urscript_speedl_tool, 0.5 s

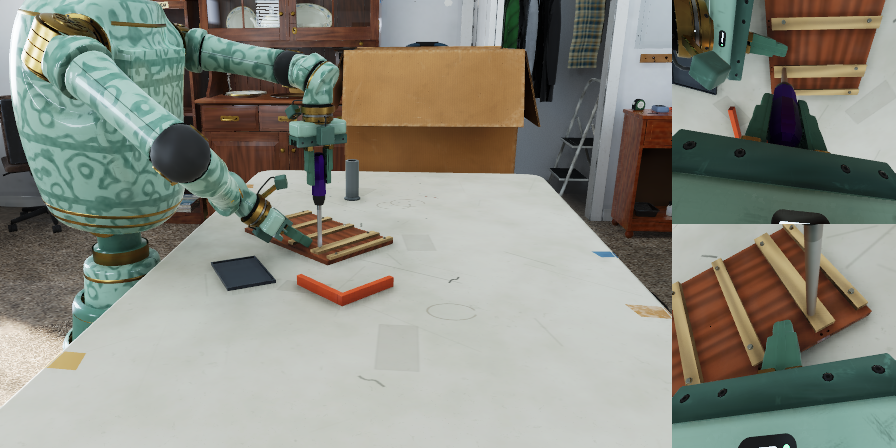R -73 434 1251, 74 60 31, 39 0 -92, 0. L -39 286 1226, 0 100 0, 88 0 47, 27. Base. Camera 458, 0 30 95, 100 1 0

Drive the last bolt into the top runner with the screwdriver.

speedl(in_tool([0.000, 0.000, 0.000, 0.00, 0.00, 0.00]), a=5) # right
rq_move(255) # right
speedl(in_tool([0.000, 0.000, 0.001, 0.00, 0.00, 0.00]), a=5) # left
rq_move(255) # left
set_base([0.000, 0.000, 0.000])
